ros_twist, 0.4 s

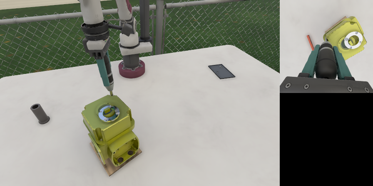R 433 -144 267, 1 3 -100, 95 -30 0, 35. Camera 866 -125 561, -74 15 -65, 22 97 -4

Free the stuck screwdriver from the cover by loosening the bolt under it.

twist: {linear: {x: 0.000, y: 0.000, z: 0.000}, angular: {x: 0.00, y: 0.00, z: 0.00}}
gripper: {position: 0.000}
